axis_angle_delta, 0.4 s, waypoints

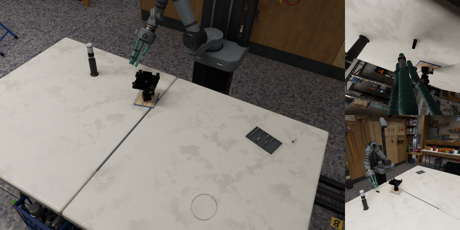R 350 -343 85, 67 -14 -73, -63 42 -65, 25. Base. Camera 1529 473 1098, -64 -30 -71, -46 89 4

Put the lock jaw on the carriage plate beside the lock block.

position: -1.6 0.3 -0.2; rotation: 0.82 -0.05 -0.57 31.8
